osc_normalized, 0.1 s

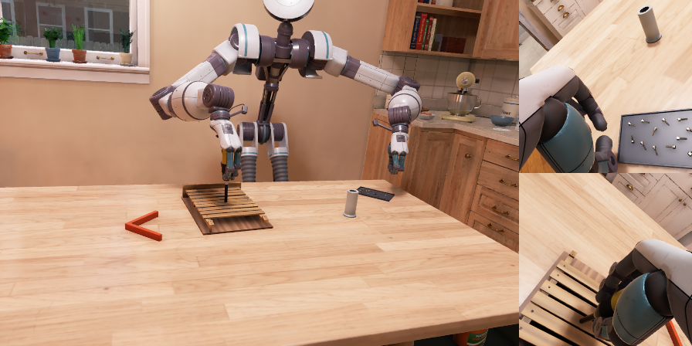R 791 -405 146, -10 -4 -99, 99 9 -11, 21, tips 22 38 153, 33 78 154, 9 81 154. L 676 317 96, 0 0 -100, -94 34 0, 1, tips 25 -43 133, 27 -73 135, 9 -54 93. Base. Camera 2050 -702 539, -91 30 -29, 29 96 8

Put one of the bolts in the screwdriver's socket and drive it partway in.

[-0.017, 0.016, 0.035, 0.000, 0.000, 0.000, 0.90, -0.006, 0.005, -0.001, 0.000, 0.000, 0.000, 0.000, 0.000, 0.000, 0.000, 0.000, 0.000, 0.000, 0.000, 0.000, 1.00, 0.000, 0.000, 0.000, 0.000, 0.000, 0.000, 0.000, 0.000, 0.000, 0.000, 0.000, 0.000]
